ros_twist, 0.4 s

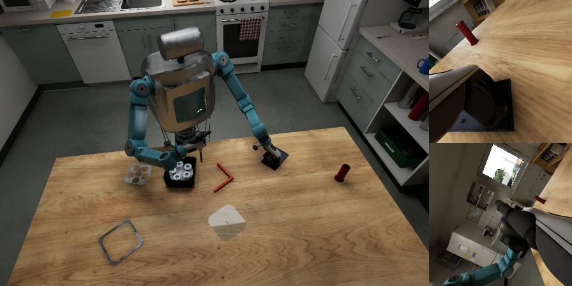R 451 -90 1096, -63 72 30, 73 68 -8, 0, tips 67 95 79, 21 30 70, 5 31 60. L 619 235 760, 7 -19 -98, -76 -65 7, 0, tips 18 -41 106, 19 -54 107, 7 -45 62. Base. Camera 1187 -458 1902, -58 34 -75, 53 85 -3

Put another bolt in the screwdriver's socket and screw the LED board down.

right_twist: {linear: {x: 0.000, y: 0.000, z: 0.000}, angular: {x: 0.00, y: 0.00, z: 0.00}}
right_gripper: {position: 0.000}
right_thumb: {thumb_x: 0.000, thumb_y: 0.000, thumb_z: 0.000}
right_index: {index_x: 0.000, index_y: 0.000, index_z: 0.000}
right_middle: {middle_x: 0.000, middle_y: 0.000, middle_z: 0.000}
left_twist: {linear: {x: 0.000, y: -0.001, z: 0.003}, angular: {x: 0.00, y: 0.00, z: 0.00}}
left_gripper: {position: 0.000}
left_thumb: {thumb_x: 0.002, thumb_y: -0.019, thumb_z: -0.009}
left_index: {index_x: 0.004, index_y: 0.015, index_z: -0.010}
left_middle: {middle_x: 0.000, middle_y: 0.000, middle_z: 0.004}
cmd_vel: {linear: {x: 0.000, y: 0.000}, angular: {z: 0.000}}
